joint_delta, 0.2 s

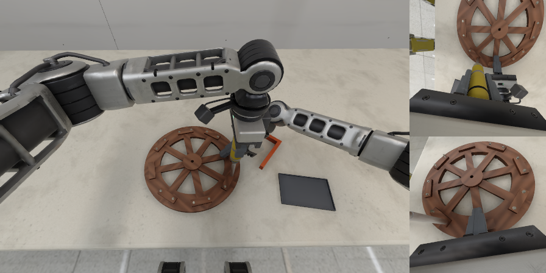R joints 51 34 -77 76 105 -58 -81, 434 -64 26, -15 66 -73, 97 23 1, 0. L joints 75 1 -83 92 75 -97 1, 360 -80 178, 0 -1 -100, 100 3 0, 30. Torso joints 438. Base. Head 0 53. Camera 113 0 543, 60 0 -80, 0 -100 0

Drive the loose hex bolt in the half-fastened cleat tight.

R495493494488493504497501 L510498510501512486502490 B500500500 E500500
